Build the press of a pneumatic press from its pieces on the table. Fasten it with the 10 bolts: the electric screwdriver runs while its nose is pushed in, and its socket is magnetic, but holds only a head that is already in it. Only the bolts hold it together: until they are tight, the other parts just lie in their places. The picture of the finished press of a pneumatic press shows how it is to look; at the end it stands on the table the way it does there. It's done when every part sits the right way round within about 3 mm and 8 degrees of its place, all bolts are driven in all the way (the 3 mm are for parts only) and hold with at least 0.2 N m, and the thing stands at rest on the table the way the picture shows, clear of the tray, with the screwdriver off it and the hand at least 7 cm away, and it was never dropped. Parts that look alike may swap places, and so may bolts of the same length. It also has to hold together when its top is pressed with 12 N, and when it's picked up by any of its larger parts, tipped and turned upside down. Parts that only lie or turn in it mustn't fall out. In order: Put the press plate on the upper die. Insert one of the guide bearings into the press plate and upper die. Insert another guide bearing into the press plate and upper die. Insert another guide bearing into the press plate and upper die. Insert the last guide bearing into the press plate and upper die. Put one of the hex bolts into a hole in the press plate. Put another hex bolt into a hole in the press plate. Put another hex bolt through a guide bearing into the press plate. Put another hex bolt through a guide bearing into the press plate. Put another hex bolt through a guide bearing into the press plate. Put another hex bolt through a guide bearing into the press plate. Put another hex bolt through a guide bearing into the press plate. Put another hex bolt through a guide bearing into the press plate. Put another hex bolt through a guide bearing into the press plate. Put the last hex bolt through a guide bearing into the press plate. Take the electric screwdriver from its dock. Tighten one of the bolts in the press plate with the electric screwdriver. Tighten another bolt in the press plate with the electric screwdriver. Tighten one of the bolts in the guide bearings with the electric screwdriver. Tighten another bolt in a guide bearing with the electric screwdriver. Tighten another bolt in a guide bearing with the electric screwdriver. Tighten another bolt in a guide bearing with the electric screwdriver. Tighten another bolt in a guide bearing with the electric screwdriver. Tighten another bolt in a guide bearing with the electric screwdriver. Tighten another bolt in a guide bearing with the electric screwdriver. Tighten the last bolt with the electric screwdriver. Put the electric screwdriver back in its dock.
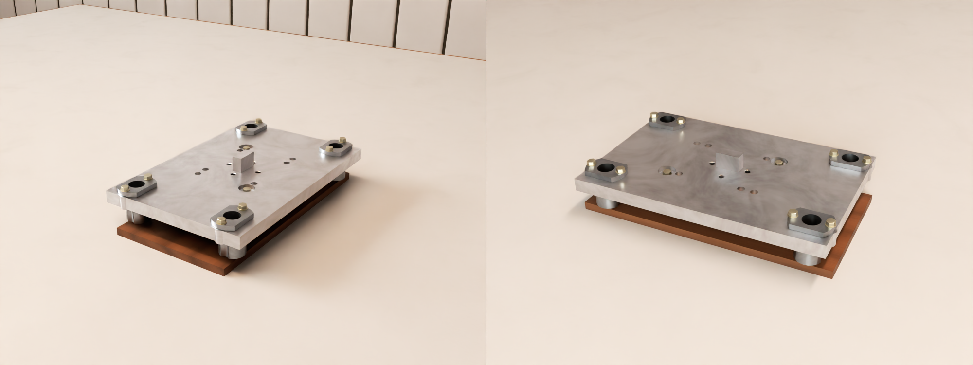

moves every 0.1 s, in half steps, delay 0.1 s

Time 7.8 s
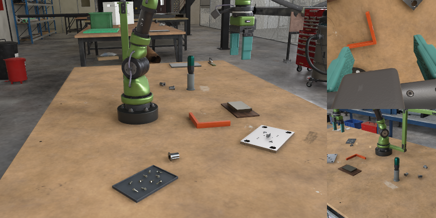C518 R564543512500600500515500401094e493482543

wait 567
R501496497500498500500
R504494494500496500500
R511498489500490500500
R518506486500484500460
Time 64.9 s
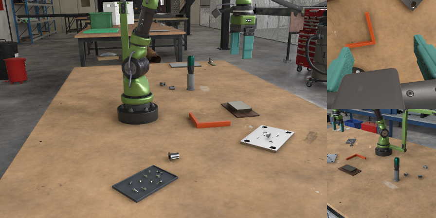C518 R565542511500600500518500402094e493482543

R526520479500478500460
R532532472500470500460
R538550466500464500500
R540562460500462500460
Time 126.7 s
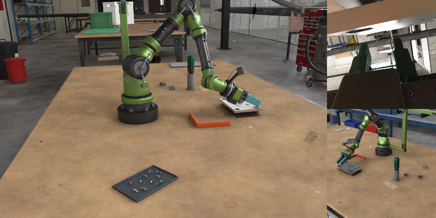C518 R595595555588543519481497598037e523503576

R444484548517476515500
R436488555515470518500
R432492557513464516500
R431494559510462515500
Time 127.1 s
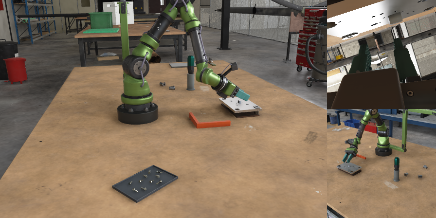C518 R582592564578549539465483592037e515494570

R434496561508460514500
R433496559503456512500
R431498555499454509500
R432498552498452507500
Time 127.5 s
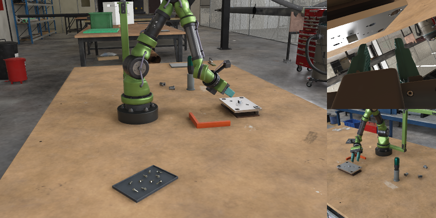C518 R567591577558554562442474577040e510490565

R434498552496450506500
R435498549493448505500
R439498548492448501500
R445498545491446499500
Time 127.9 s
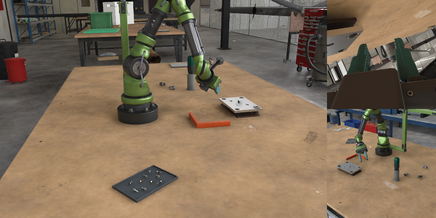C518 R553590588529558576419473552040e506488564

R448500542488446496500
R449500539487446494500
R451500539489446494500
R453502538488446492500
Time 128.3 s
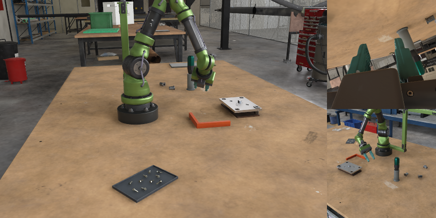C518 R541590597500565576404478518040e503486566

R453502538489446489500
R452504536489446487500
R456504535489446487500
R458504536489446487500
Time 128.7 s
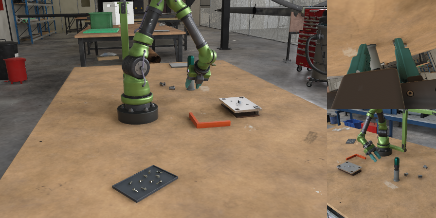C518 R530591605475572565403486479040e500485569

R457502534490448485500e477498524
R457498534492448484500
R457500534492446484500
R459502533491446482500
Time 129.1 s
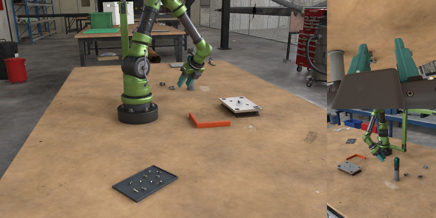C518 R521591613461580545418493443040e495485573

R461504532493448481500
R462502534495448483500
R461502532495448483500
R458504529495448481500
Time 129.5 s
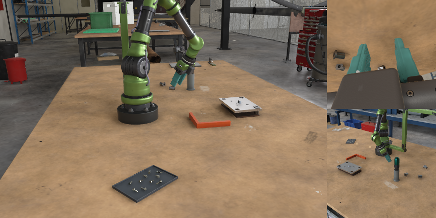C518 R513592619459587527443498418040e491485577

R459504531496448480500e484500508
R458502536499448481500
R459502538499448481500e492502507
R454504537499448481500e498502507
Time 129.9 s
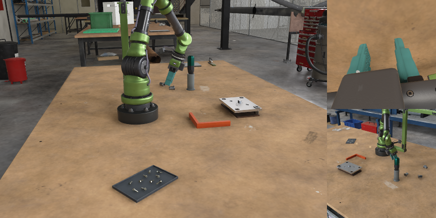C518 R503592627467594506485501401040e487485579

R454504537501448480500e498502507
R452506536503448480500e495504510
R452506536505450481500
R452506536506450483500e497506514
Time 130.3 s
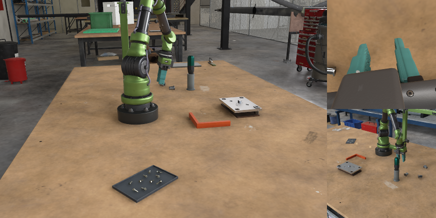C518 R494593634479598497520501402040e486486582

R448506538506450483500e504508516
R449504539508450482500e501510519
R450506541510450483500e500510522
R450508541511450485500e501512525
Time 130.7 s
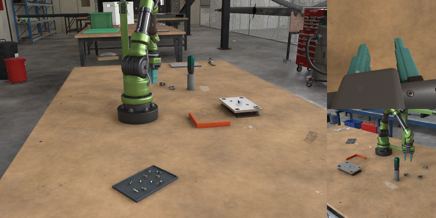C518 R483595642495600496555499417040e485487586

R446510543512452487500e502516527
R445510545515452488500e504518531
R447512545513456490500e506520532
R448514542512462493500e507524534
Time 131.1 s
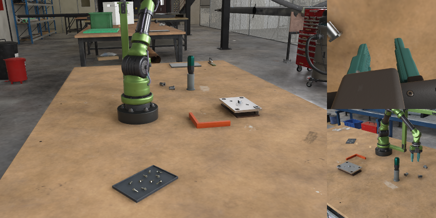C518 R470597653507599507585497447040e486491592

R454514537511468496500e508524531
R464512534510474498500e510522526
R472514526509482501500e514522525
R478516520505488502500e517522521
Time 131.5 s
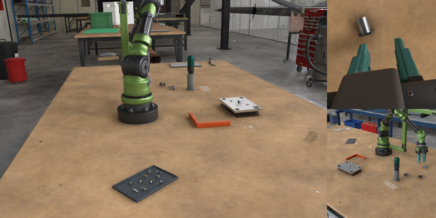C518 R460600661508598517595497470040e488496599

R485516512503492503500
R493516505501496502500e514516514
R498512501
R501506502e513510506
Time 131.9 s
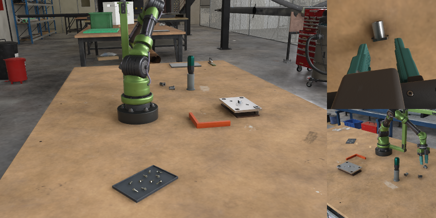C518 R456603664505598520597499476040e490500603

R500504500
R502502499
hold
hold
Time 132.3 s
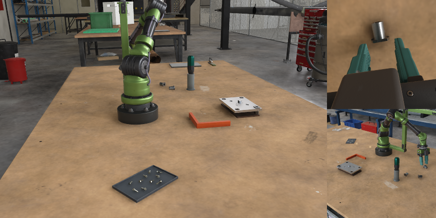C518 R457604664505598520597500476040e492501604

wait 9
R500504500
R500508500
R498512501
R498514501
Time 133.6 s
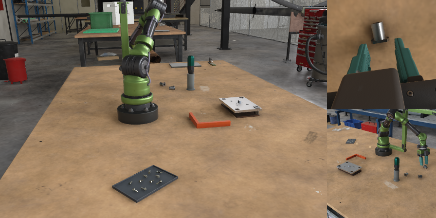C518 R457605664505598520597500476040e492502604

R500514500
R500514500
R500512500
R500508500
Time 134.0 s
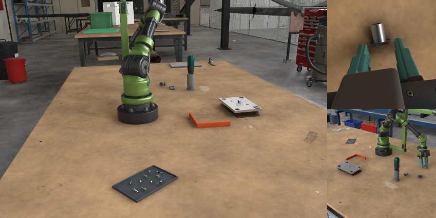C518 R456608664505598520597500476040e492503606

R500506500
hold
hold
R500500500501500502460
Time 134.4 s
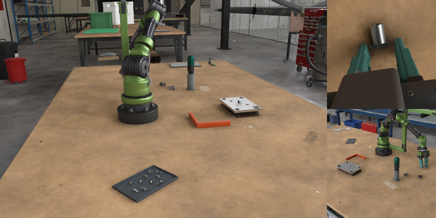C518 R456609664505598520597500476040e492504606

hold
hold
hold
hold
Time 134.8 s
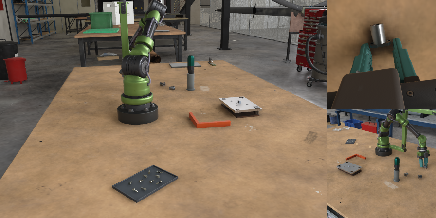C518 R456609664505598520597500476029e492504606

hold
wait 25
R500494500
R500488500
R504478499
